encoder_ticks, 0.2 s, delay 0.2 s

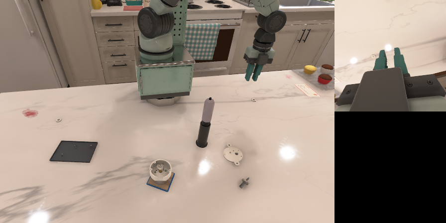R joints -39 33 26 116 -24 37 92, 217 339 206, 0 -1 -100, -19 -98 1, 20. Camera 847 -150 596, -76 16 -63, 19 98 2
1606,2423,2348,3363,1777,2470,3094,20

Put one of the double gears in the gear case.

1546,2494,2364,3313,1708,2466,3011,20
